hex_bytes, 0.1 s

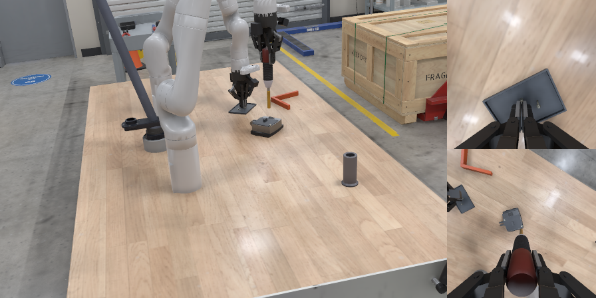R 109 460 1736, 0 100 0, 64 0 -77, 33. L 18 725 2041, 0 100 0, -80 0 -61, 2. Camera 753, -4 41 91, 100 9 0

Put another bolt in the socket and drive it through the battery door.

800800800800800800B848007FF7F5800800800FEF
